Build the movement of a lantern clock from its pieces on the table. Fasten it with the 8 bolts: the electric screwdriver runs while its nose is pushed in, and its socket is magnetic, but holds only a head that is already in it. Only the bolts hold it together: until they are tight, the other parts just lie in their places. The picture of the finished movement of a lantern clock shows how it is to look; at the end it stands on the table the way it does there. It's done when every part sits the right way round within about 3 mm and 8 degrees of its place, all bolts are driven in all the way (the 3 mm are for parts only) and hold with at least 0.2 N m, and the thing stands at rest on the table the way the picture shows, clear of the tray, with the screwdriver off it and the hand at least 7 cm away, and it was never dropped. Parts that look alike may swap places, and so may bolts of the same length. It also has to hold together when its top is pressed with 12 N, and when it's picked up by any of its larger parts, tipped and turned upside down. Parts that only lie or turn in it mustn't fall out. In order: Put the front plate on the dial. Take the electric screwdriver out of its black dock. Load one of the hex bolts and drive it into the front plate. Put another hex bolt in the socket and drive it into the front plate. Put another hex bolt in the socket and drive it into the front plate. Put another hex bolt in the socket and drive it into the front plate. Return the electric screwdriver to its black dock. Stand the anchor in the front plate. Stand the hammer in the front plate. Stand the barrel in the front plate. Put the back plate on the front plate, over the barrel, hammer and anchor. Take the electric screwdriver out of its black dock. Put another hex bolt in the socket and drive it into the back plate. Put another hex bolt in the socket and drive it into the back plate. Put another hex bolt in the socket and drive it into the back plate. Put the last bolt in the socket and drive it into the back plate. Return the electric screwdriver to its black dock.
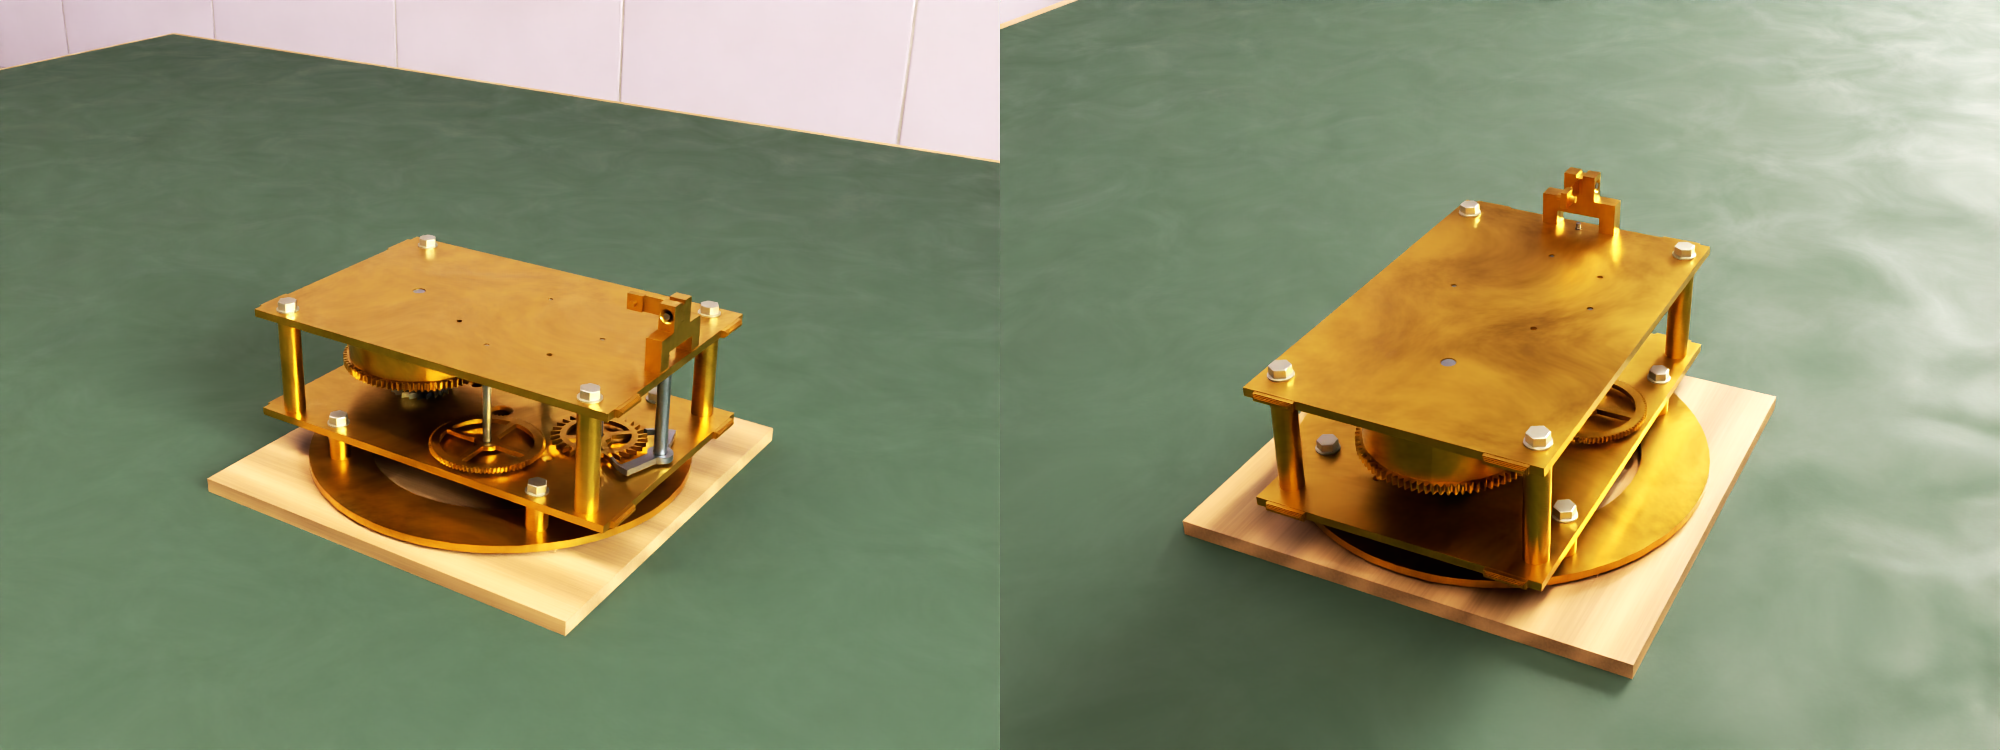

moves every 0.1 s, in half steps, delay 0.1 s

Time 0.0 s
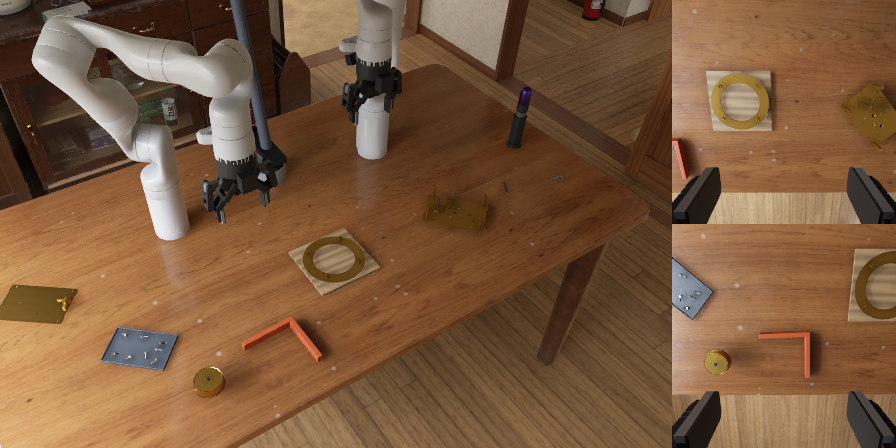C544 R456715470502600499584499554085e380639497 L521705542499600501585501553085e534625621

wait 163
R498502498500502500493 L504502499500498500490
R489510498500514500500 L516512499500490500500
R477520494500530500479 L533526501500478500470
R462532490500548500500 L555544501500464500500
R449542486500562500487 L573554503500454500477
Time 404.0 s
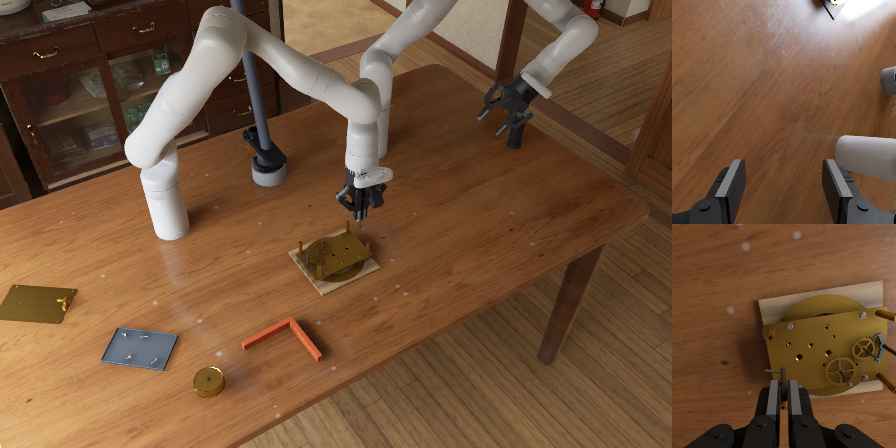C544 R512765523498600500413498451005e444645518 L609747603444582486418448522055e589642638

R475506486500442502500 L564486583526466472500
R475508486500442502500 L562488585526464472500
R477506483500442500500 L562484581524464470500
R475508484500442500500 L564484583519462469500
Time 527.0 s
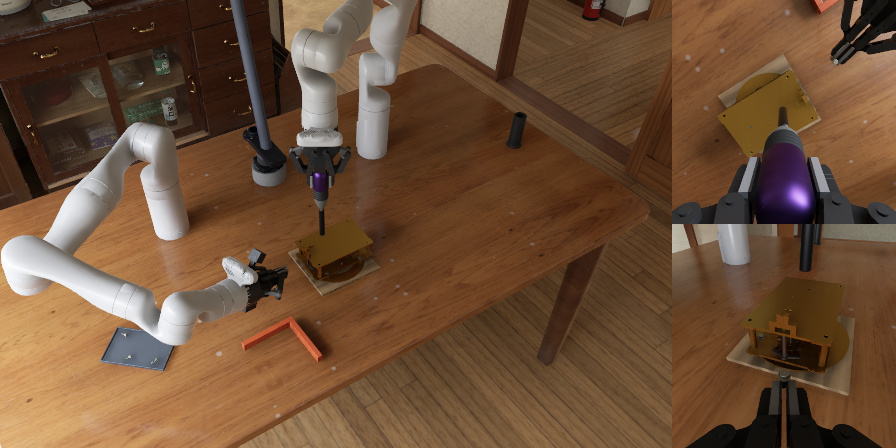C544 R470782492558540571578498438003e349731454 L488727510500600499400500501034e531644575

L425504433498508500500
L429504436498508500500
L439504449498506500500
L458502464
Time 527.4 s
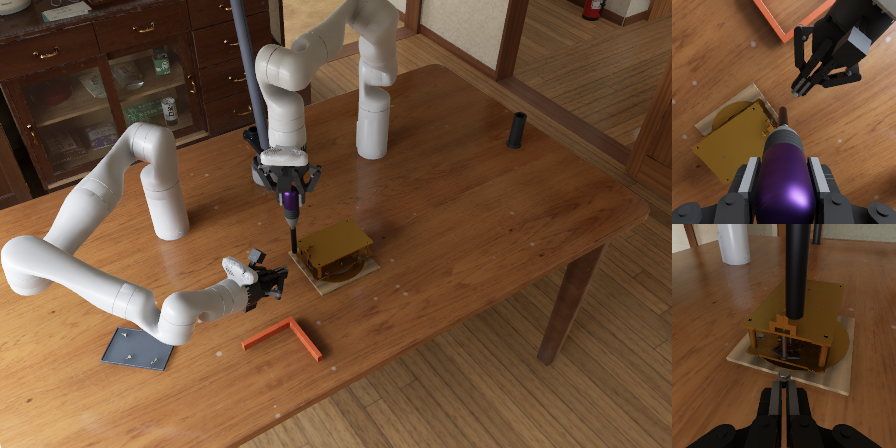C544 R470782492558540571578498438003e349731454 L473728497500600499400500506034e516657561

L479500481498502500500
L493498493
hold
hold
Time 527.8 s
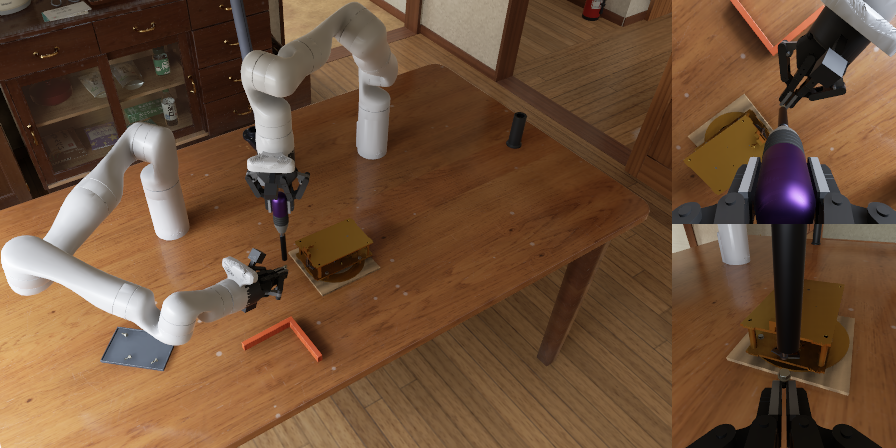C544 R470782492558540571578498438003e348731454 L470729495500600498400500507034e513660559

hold
hold
hold
hold
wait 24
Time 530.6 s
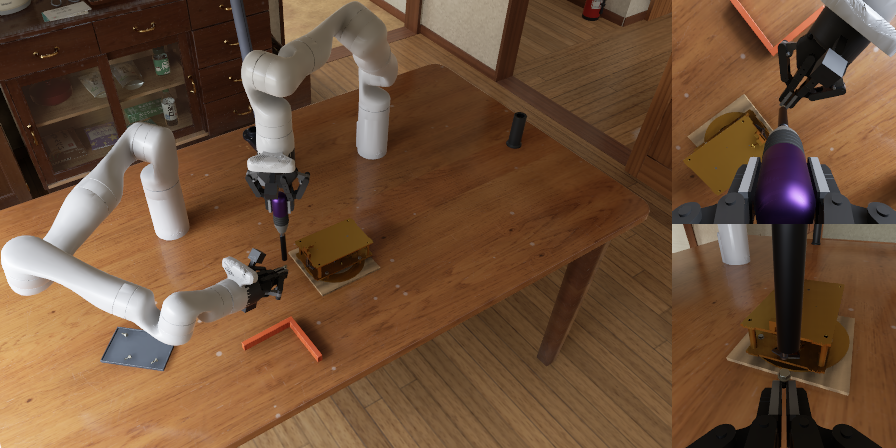C544 R470782492558540571578498438003e348731454 L471728495500600498400500507034e513660559

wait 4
L500502500
L500514502e509504494
L501524504
L500528502
L498520502
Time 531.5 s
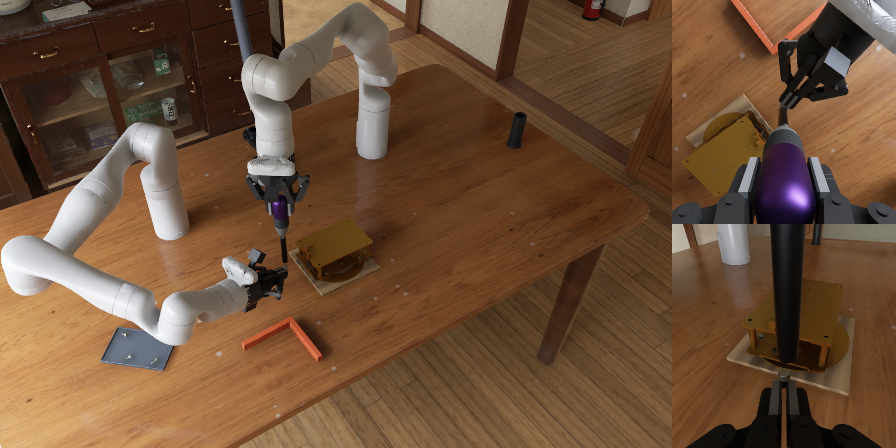C544 R470782492558540571578498438003e348731454 L471732495500600498400501507034e515660559

L500510502
L500504502
L500500500
L498502500500496500500
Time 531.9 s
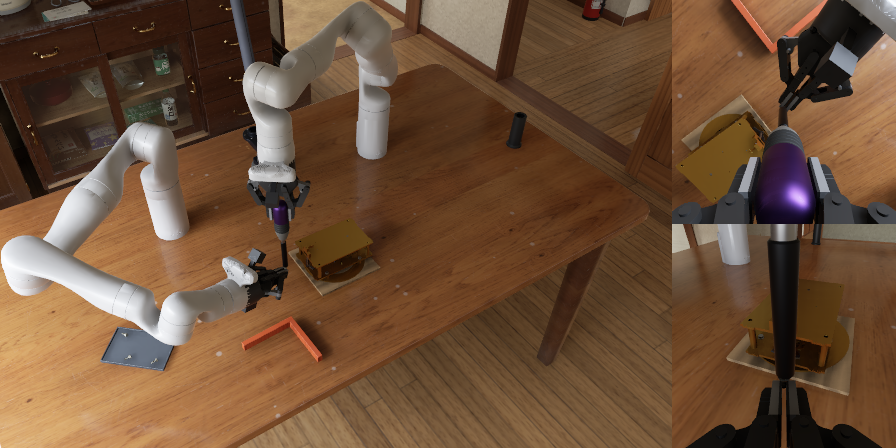C544 R470782492558540571578498438003e348731454 L471735496500600498400500507034e516660559

L498502500500486500500
R500498500 L498502500500472500500
L498500500500452500500e478492512
L498500500500438500500e465486520
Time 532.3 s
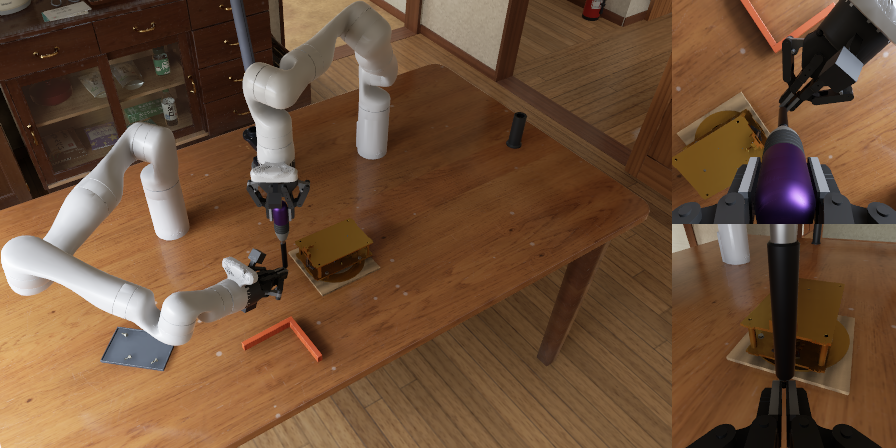C544 R470782492558540571578498438003e348731454 L470735496501600498400500492034e514659560

R500498500 L500502500500432500500e457486523
L500502500500430500500e453488524
L498502498500430500500e451494522
L498500498500430498500e449498520
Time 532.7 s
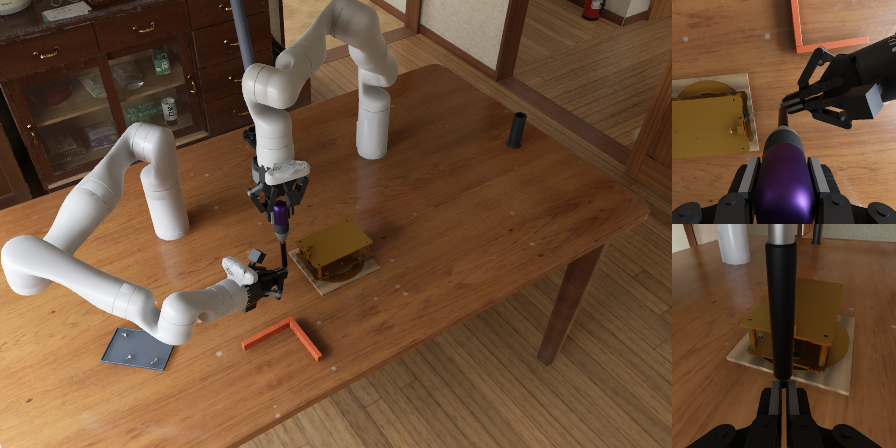C544 R470782492558540571578498437002e348731454 L469735495501600499417500444034e505656565

L500500498500430498500e448502518
L500500500500432498500e450504518
L500500500500442500500e458506515
L500500500500468500500
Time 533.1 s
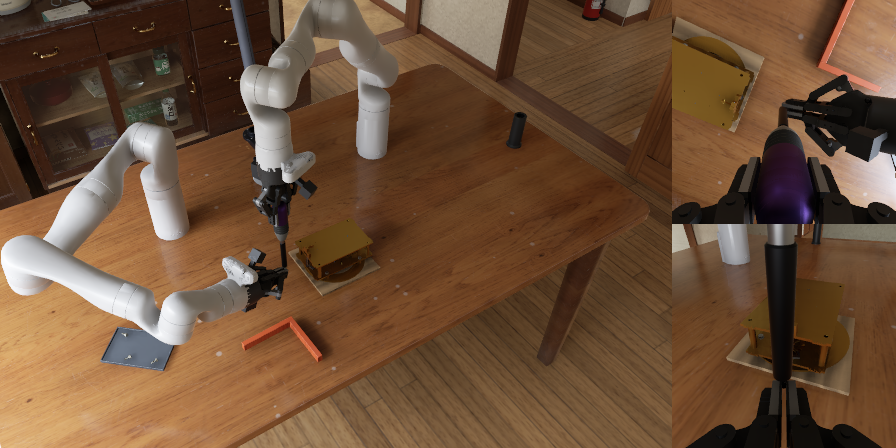C544 R470782492558540571578498438002e348731454 L469735495501600500454500411034e495657569

L502502500500490498500
L502502500
hold
hold
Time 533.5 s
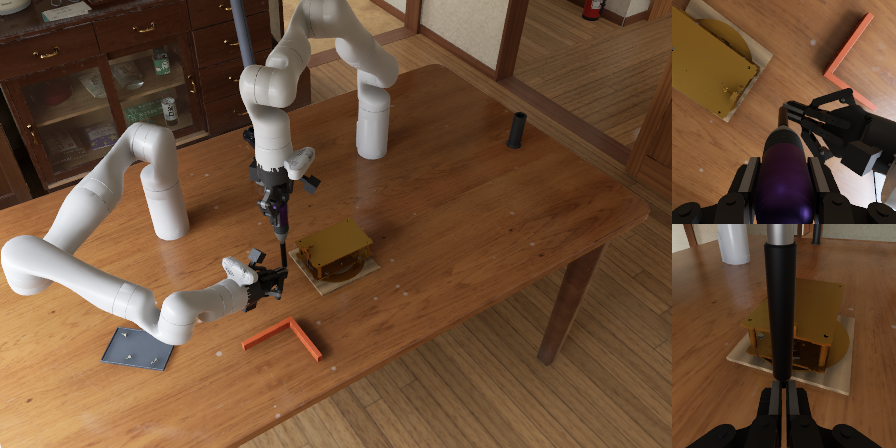C544 R470782492558540571578498437002e348731454 L469735495502600499463500407034e494657569

hold
L500500500
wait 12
L500496500
L500492500
hold
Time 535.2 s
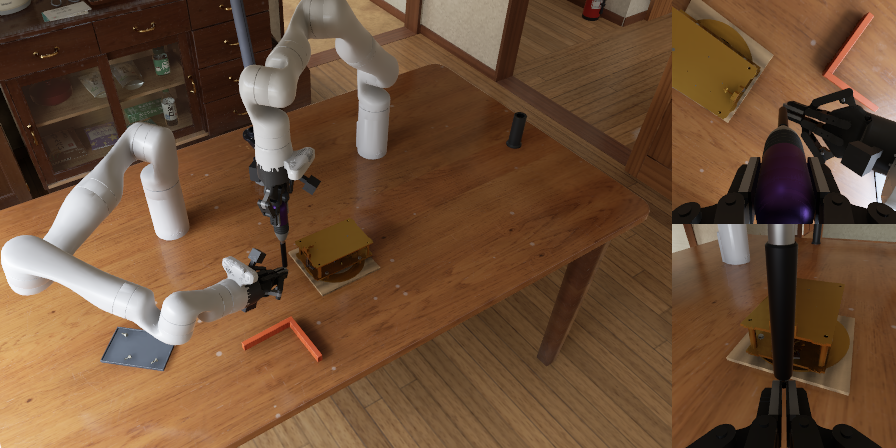C544 R470782492558540571578498438002e348731454 L469735495502600500463500407034e494657569

L502494498
L502498498
L502500500
L500502500
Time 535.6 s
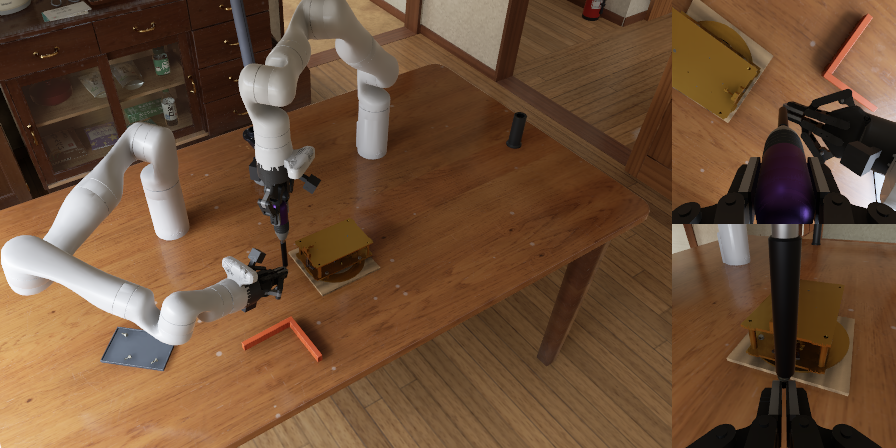C544 R470782492558540571578498438002e348731454 L469734495502600500463500407034e494657569

L498500500
L498500500
L500502502
L500502502500510500500
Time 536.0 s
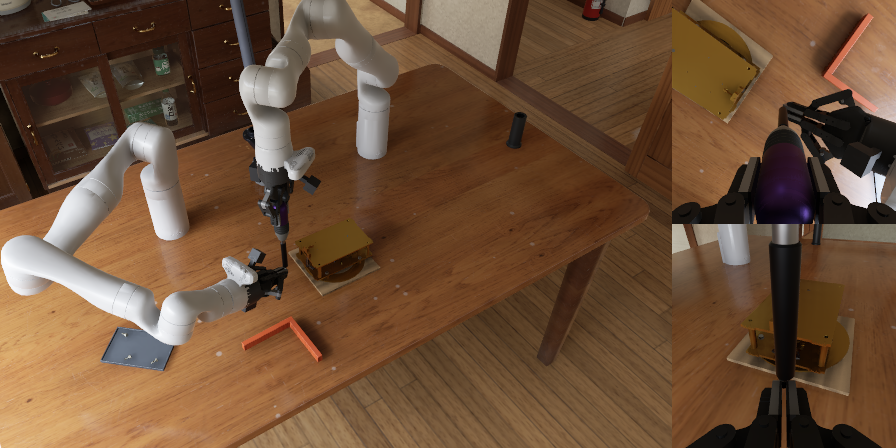C544 R470782492558540571578498438002e348731454 L469735495502600499463500407034e494657569

L500502500500524500500
L500504500502542500500e519500491
L502504500502558500500e536498486
L502502502500566502500e546496485
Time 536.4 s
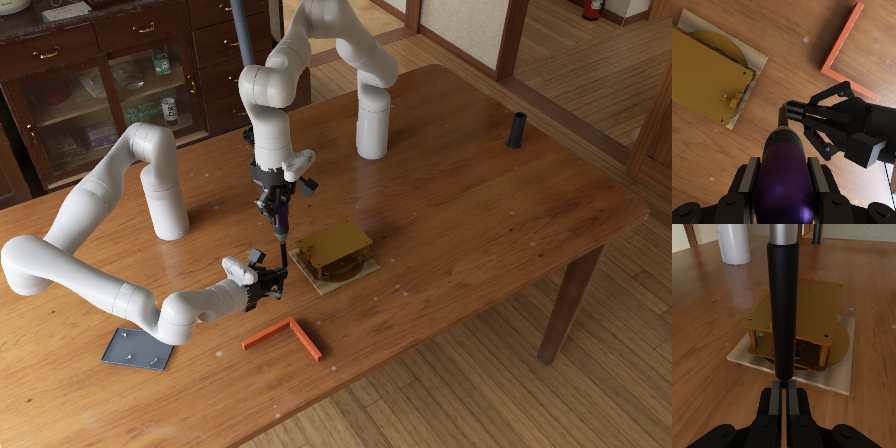C544 R470782492558540571578498438002e349731454 L469735495502600499442501418034e498657568

L502502502500570502500e548498482
L500502502500570500500e549502480
L500502502500570500500e549508476
L503502504502570500500e547512474
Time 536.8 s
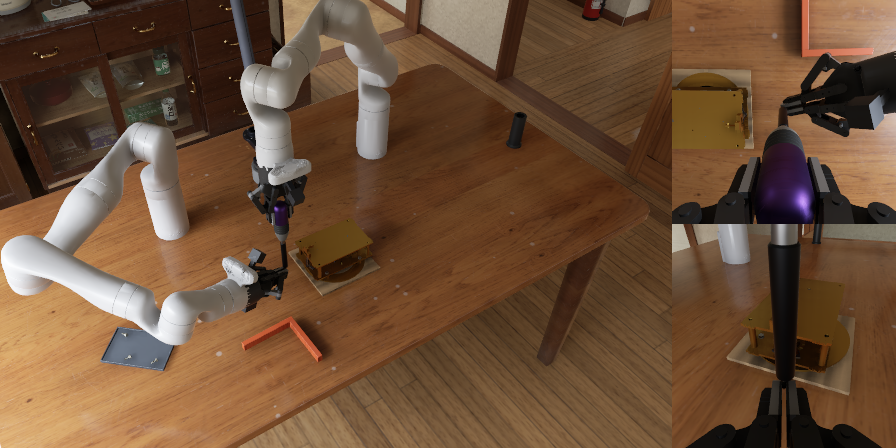C544 R470782492558540571578498438002e349731454 L469735495502600498410501457034e508657564

L505502503502568502500e546516472
L502502502502564502500e542520473
L502502500500542500500
L500502500
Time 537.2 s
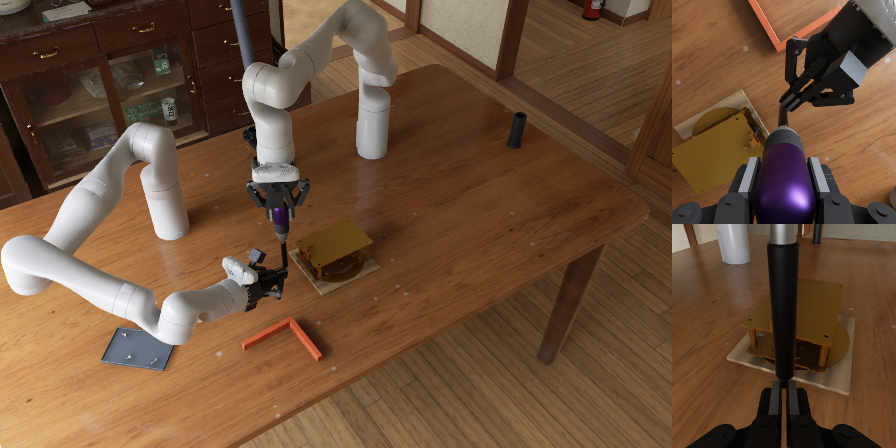C544 R470782492558540571578498438002e349731454 L470735496500600498400501504034e516660560

hold
hold
hold
hold
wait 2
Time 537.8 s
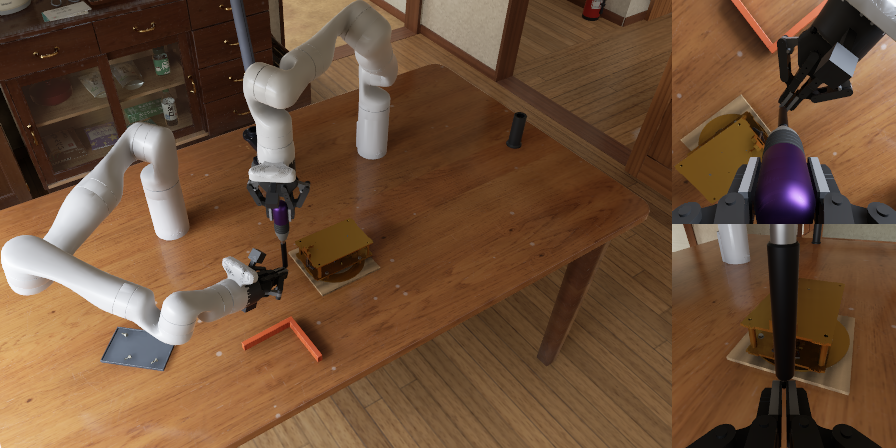C544 R470782492558540571578498438002e348731454 L471735496500600498400501506034e516660559

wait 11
L500496500
L500492500
L500492500
L500492500
L500494498500500500500
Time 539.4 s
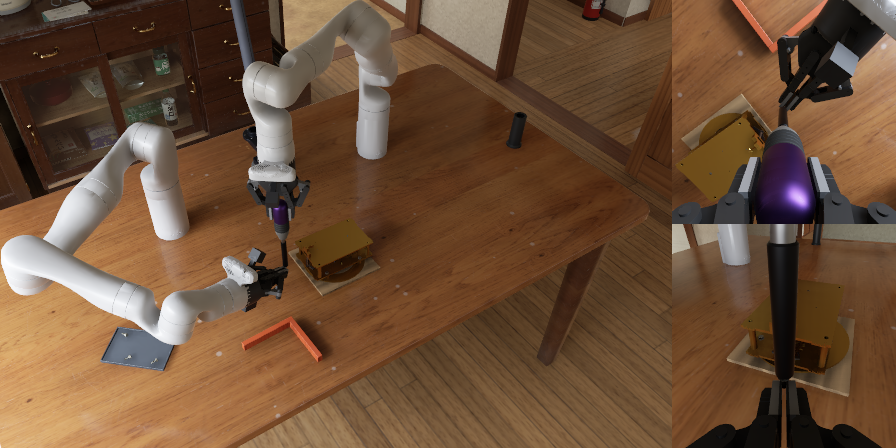C544 R470782492558540571578498438002e348731454 L471734496501600498400501506034e515660560

hold
L500500500
L500502502
L500502502
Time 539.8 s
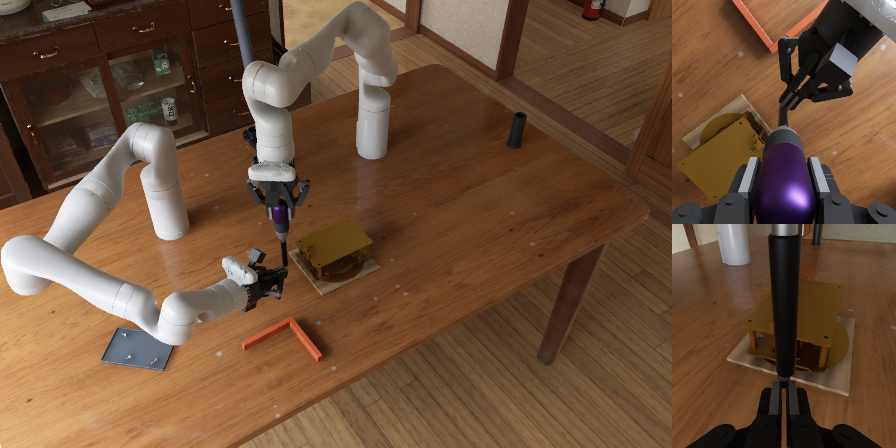C544 R470782492558540571578498438002e348731454 L471735496501600498400501507034e515660559

L502500500500498500500
L500500500500488500500
L500502500500474500500
L498500500500454500500e485492510
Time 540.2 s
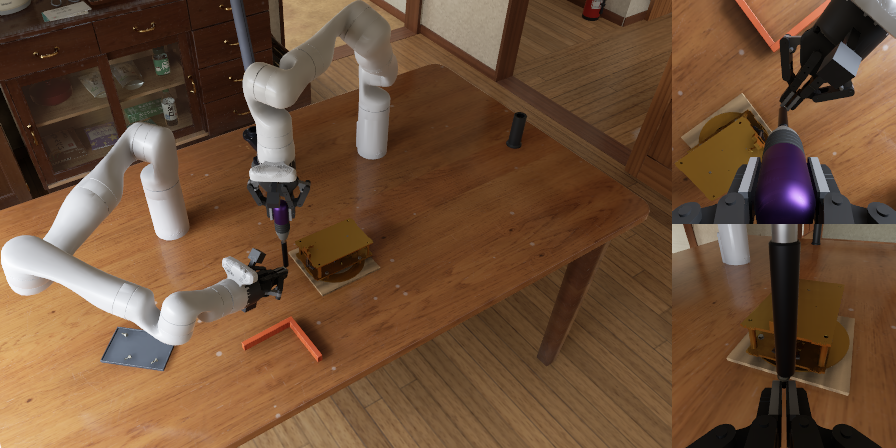C544 R470782492558540571578498438002e348731454 L471735496501600498400501500034e515659560

L498500498500438500500e470488517
L500500498500432500500e459486523
L498500498500430500500e455488523
L498500498500430498500e453492524
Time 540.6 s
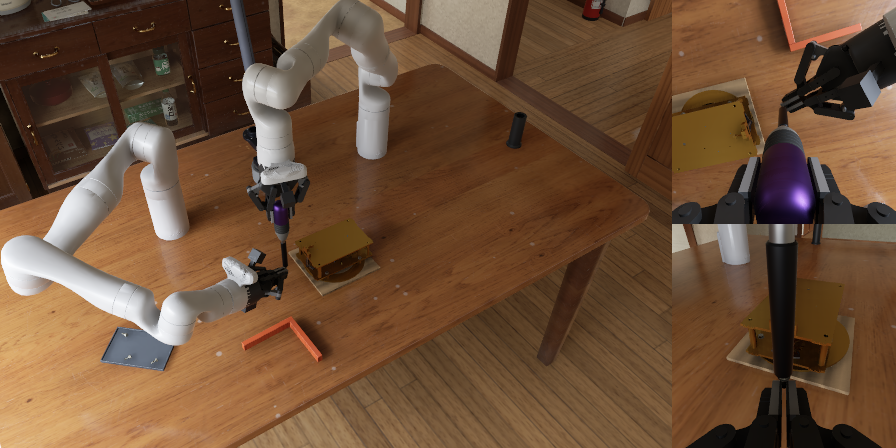C544 R470782492558540571578498437002e348731454 L470735496501600499410500457034e508657564

L498500498500430498500e451496522
L500498498500430498500e449498520
L502500498500432498500e450502518
L500500498500440498500e456506515
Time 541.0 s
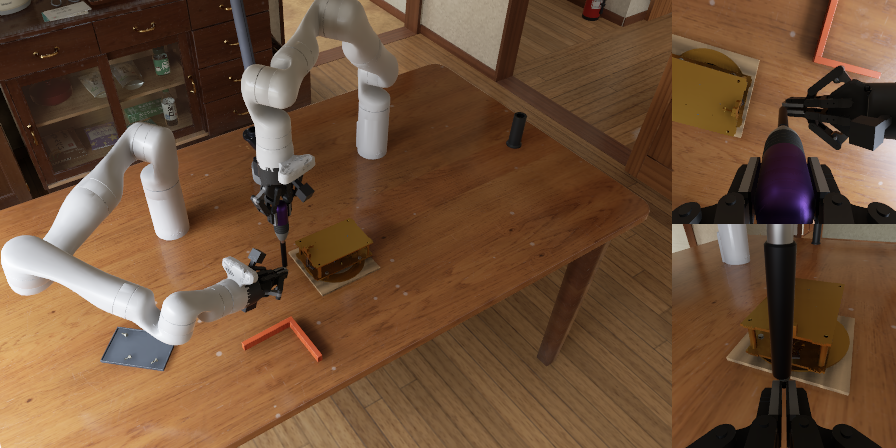C544 R470782492558540571578498438002e348731454 L469735495501600500443501418034e498657568

L500500498500464498500
hold
hold
hold
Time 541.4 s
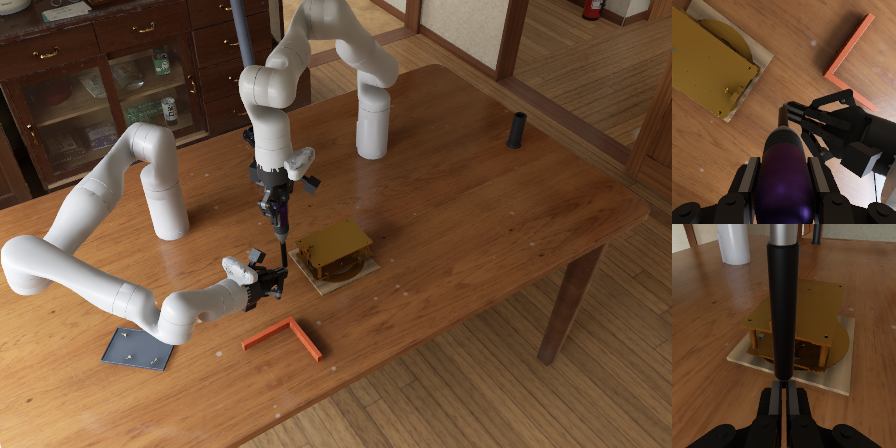C544 R470782492558540571578498438002e348731454 L469735495502600500463501407034e494658568

hold
L502500500
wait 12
L500496500
L500484500
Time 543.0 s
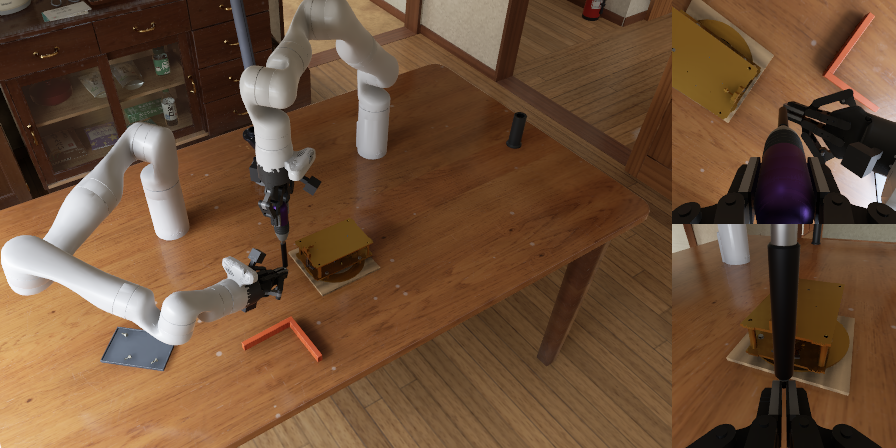C544 R470782492558540571578498437002e348731454 L469735495502600500463501407034e495657568

L500468500
L498458500
L500462500
R500502500 L500480500
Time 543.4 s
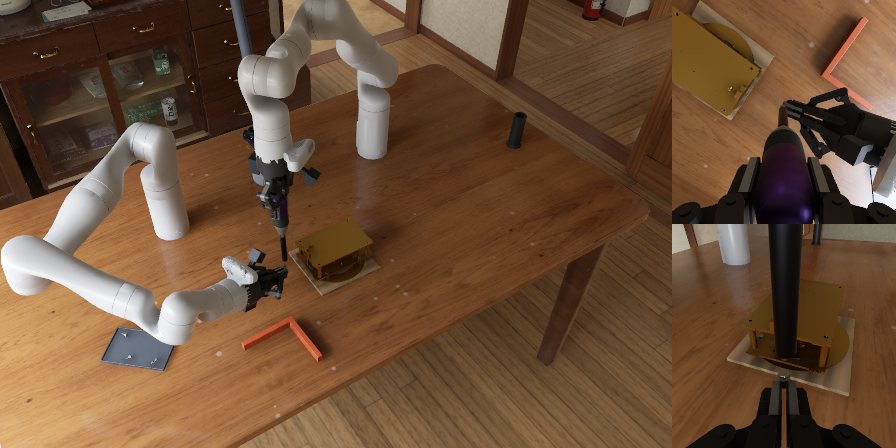C544 R470782492558540571578498438002e348731454 L469728495502600500463501407034e495658568

hold
hold
hold
hold
hold
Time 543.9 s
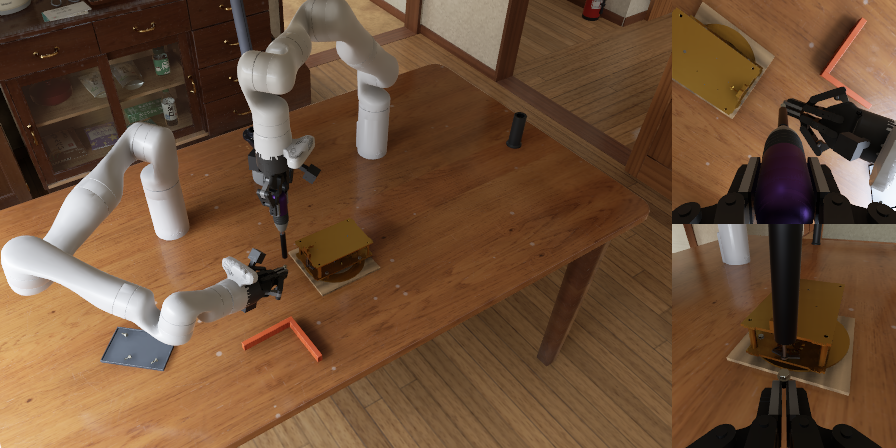C544 R470782492558540571578498438002e348732454 L469727495502600500463501407034e495658568

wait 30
L500500500
L500512500
L500524500
L498532502
L498528500
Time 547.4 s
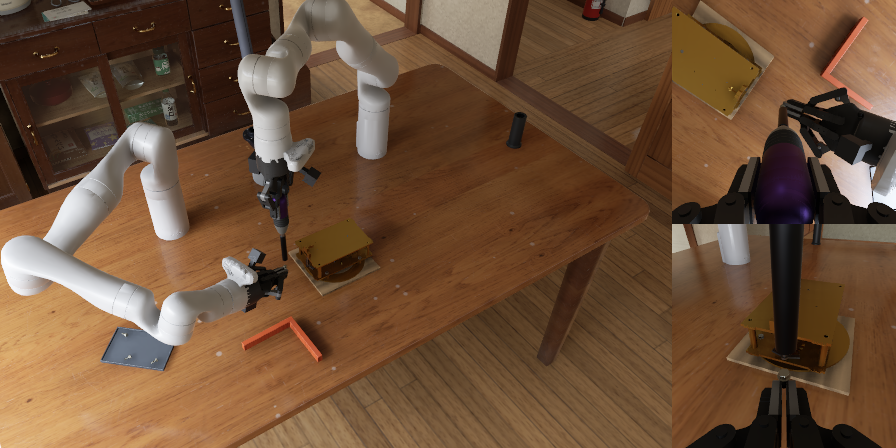C544 R470782492558540571578498438002e348732454 L469731495502600500463501407034e495658568

L498518500
R500498500 L500508500
L500502500
L500502502
